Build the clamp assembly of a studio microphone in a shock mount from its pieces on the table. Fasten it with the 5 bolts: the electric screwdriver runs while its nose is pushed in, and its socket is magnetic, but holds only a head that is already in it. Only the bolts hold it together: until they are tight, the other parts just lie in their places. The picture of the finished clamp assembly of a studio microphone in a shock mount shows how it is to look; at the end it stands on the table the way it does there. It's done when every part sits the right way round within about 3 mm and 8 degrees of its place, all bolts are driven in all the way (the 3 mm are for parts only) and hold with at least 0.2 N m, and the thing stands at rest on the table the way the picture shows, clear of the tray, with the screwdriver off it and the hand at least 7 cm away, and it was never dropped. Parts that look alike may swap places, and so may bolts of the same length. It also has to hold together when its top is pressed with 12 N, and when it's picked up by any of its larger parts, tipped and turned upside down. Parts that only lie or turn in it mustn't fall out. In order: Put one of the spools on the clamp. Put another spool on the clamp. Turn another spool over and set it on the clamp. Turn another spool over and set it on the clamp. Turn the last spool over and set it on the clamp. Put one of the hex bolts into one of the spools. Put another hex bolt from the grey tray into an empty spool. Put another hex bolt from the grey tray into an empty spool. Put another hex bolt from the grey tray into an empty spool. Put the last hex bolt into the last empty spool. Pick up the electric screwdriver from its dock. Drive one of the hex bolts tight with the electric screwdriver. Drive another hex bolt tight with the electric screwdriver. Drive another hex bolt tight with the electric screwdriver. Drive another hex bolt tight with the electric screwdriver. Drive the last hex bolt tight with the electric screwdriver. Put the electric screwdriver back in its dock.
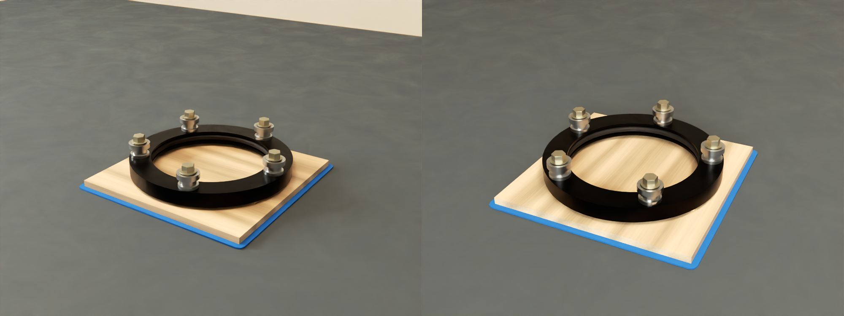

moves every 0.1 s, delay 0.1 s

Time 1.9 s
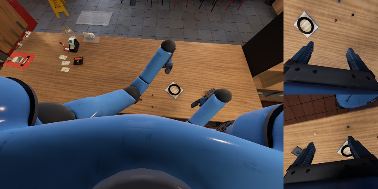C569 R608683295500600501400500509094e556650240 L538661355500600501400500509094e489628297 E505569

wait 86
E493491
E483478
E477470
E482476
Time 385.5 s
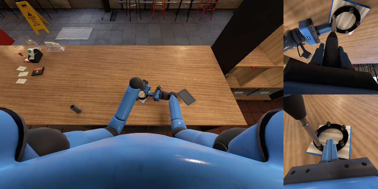C562 R514704358417545533537499593000e558650264 L513671353530587540419500559038e460650265 E500562

hold
R500506499
L500501501
hold
hold
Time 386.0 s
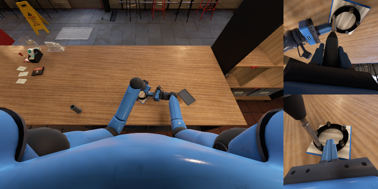C562 R514704358417544533537499593000e558650264 L513671353530586541419500559038e460650265 E500562

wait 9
L500502501
L500503501
L500504501
L500504500
L500505500
hold
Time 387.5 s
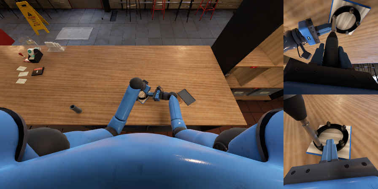C562 R514704358417544533537499593000e558650264 L513671353530586541419500559038e460650265 E500562

L500505501
hold
L500505501
hold
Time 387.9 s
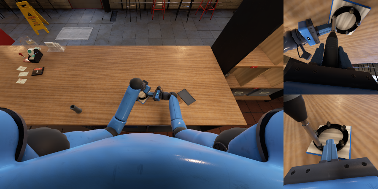C562 R514704358417544533537499593000e558650264 L513672353530586541419500559038e460650265 E500562

L500505500
hold
L500505501
L500505501
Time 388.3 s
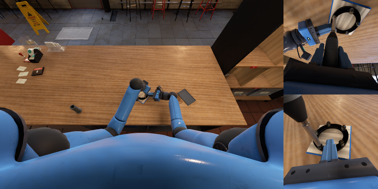C562 R514704358417544533537499593000e558650264 L513672353530586541419499559038e460650264 E500562

L500505501
hold
L500505501
hold
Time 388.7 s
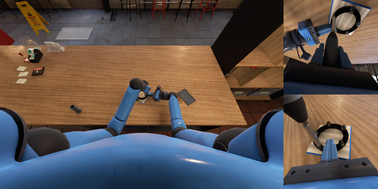C562 R514704358417544533537499593000e558650264 L513672353530586541419500559038e460650264 E500562

L500505501
hold
L500505501
hold
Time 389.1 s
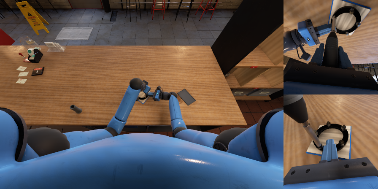C562 R514704358417544533537499593000e558650264 L513672353530586541419500559038e460650265 E500562

L500505501
hold
L500505500
hold
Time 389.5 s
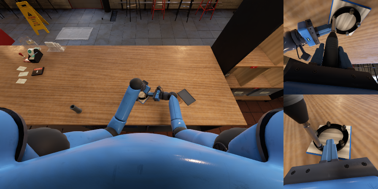C562 R514704358417544533537499593000e558650264 L513673353530586541419500559038e459650264 E500562

hold
L500505501
hold
L500505501
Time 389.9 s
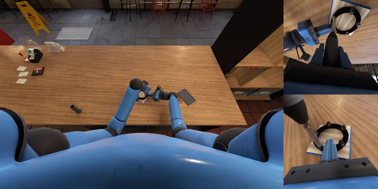C562 R514704358417544533537499593000e558650264 L513673353530586541419500559038e459650264 E500562

hold
L500505500
hold
L500505501
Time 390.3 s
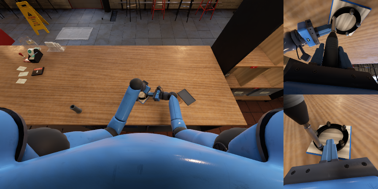C562 R514704358417544533537499593000e558650264 L513673353530586541419500559038e459650264 E500562

hold
hold
hold
hold
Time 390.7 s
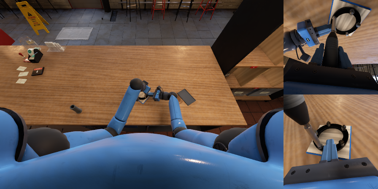C562 R514704358417544533537499593000e558650264 L513673353529586541419500559038e459650264 E500562

hold
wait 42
L500502500499499500500
L500498500499498500500
L500495500499498500500
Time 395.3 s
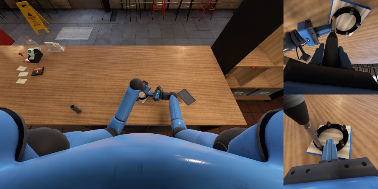C562 R514704358417544533537499593000e558650264 L513673353529586541419499558038e460650264 E500562

L500490501
L500477501499499500500
L497468500500498500500
L483468497500495500500
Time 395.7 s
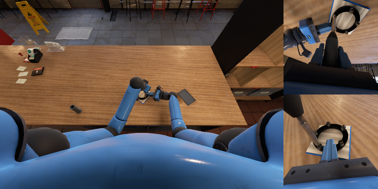C562 R514704358417544533537499593000e558650264 L513666353528587541418500557038e461649267 E500562

L467473495500491500500
L456483493500489500500
R499505499 L449492492500488500500
R499501498500498498500 L446496492500487500500
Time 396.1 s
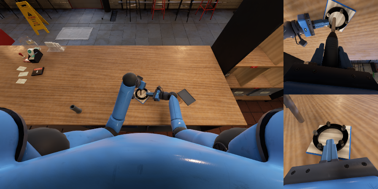C562 R514704358417544533537499593000e558650264 L500656350524587544412500547038e458650265 E500562

R500496498502496496500 L447497491500486500500
R503489499506492492500 L447496490500485501500
R507485498510486489500 L447495490500484501500
R511486497513483487500 L447495489500484500500
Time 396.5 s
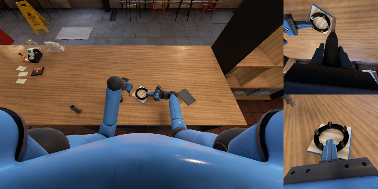C562 R515701357418550528527490596000e558650264 L474654345513587548403500525038e451652255 E500562

R514489497514481485500 L447495489500483500500
R515492496514481485500 L447496489500483501500
R515495496514481485500 L447497490500483501500
R515497496515480485500 L447497490500483501500
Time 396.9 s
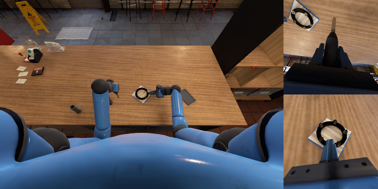C562 R521696355424562518495467594000e559650266 L451652341501587550400500501038e449652250 E500562

R514497496515480485530 L447496490500482501500
R514498496514481485500 L447496489500482500500
R514498496514481485500 L447496489500483500500
R514499496515481485500 L446496489500483501500
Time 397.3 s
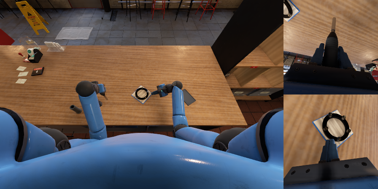C562 R527695353436576512460453578015e559650267 L428651336488587548403501475038e448652250 E500562

R513500496515481485500 L446496489500483501500
R513500497514481485500 L446495488500484501500
R514500497514481485500 L446495488500484501500
R514500496514481485500 L447495488500484500500
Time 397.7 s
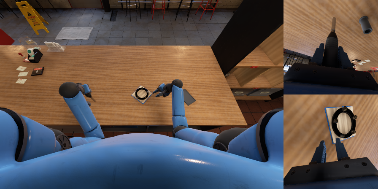C562 R533695352451586514429451550030e558650264 L405649332477587544412500453038e444652254 E500562

R514500495514481485500 L447495487500485500500
R514500496515480485500 L447495487500487501500
R515500496515480485500 L449495488499488501500
R516499496515481485500 L455496490500490501500
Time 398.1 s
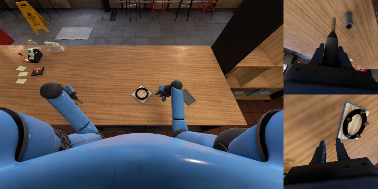C562 R539695350466591522409462516030e557651258 L382648326468587538424500436038e437650259 E500562

R516499496514482485500 L462499492500492501500
R516500495514482486500 L471506493500494500500
R517500496513483487500 L480511495500496500500
R516500496511486489500 L490512498
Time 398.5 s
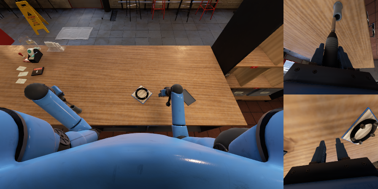C562 R547695348479592534403484483030e557652249 L367649323464587534431500428038e432649261 E500562

R513500497509489491500 L497510499
R510500497506492493500
R507500498504495496500
hold
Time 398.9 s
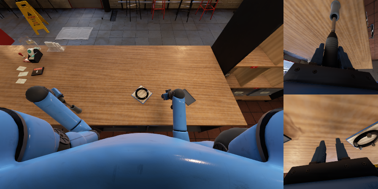C562 R552695347484590542406499467030e557652244 L365653323464587534432500427038e433650260 E500562

hold
R500499500500500500500
hold
hold
hold
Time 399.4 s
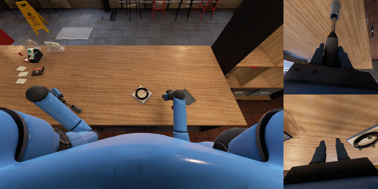C562 R552695347484589543406500466030e557652243 L365653323464587534432500427038e433650260 E500562

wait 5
L501501500
L501506500
L500512499
L500519499
L501524499
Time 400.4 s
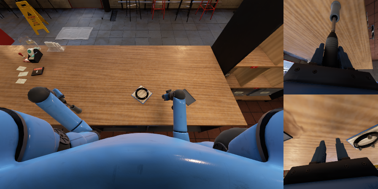C562 R552695347484589543406500466030e557652243 L365657323464587534432500427038e436650257 E500562

L501527500
L500527500
L500523499
L501518499
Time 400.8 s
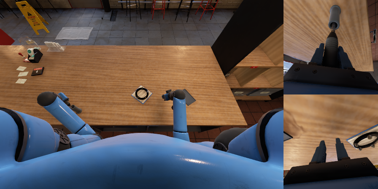C562 R552695347484589543406500466030e557652243 L365669323464587534432500427038e440651254 E500562

L501512499
L501507500
L500504500
L500504500
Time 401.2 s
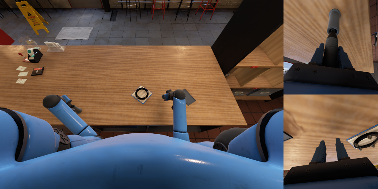C562 R552695347484589543406500466030e557652243 L365674323464587534432500427038e441652252 E500562

L501504499
L501503499
L500503499
L500503499
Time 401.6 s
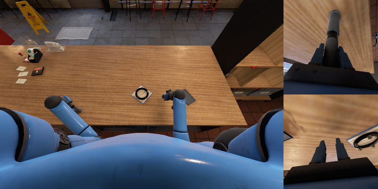C562 R552695347484589543406500466030e557652243 L365676323464587534432500427038e442652252 E500562

L501503500
L501503500
L501503499
hold
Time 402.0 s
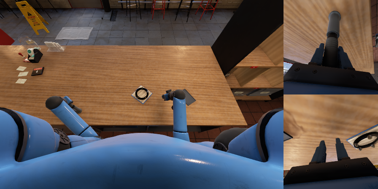C562 R552695347484589543406500466030e557652243 L365678323464587534432500427038e442652251 E500562

L501500500
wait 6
L500501500500500500520
hold
hold
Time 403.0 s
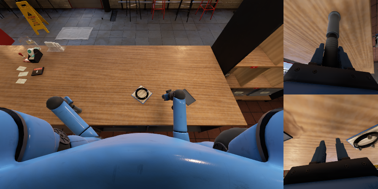C562 R552695347484589543406500466030e557652244 L365679323463587534432499427038e442652251 E500562

hold
hold
R500500500
L501498499
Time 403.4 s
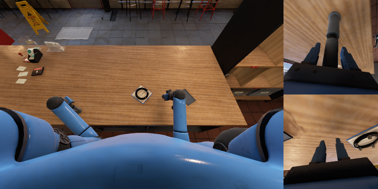C562 R552695347484589543406500466030e557652243 L365679323463587534432500427058e443652251 E500562

L503496498
L505493495
L508489491
L512485489
